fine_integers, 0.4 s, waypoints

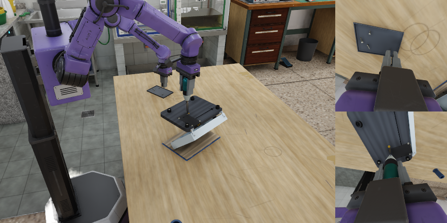R 491 -357 297, -5 0 -100, 17 -98 -1, 35. L 607 128 70, 0 0 -100, 39 -92 0, 7. Base. Camera 7 -1210 827, 35 76 -55, 90 -43 -1
49079,-35657,29674,-31244,-2733,720,3515,60666,12805,6958,-30767,-6285,-28,722,0,0,0

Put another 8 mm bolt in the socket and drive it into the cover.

49243,-35547,29655,-31275,-2767,752,61,60659,12807,6964,-30766,-6286,-30,861,-7,1,0
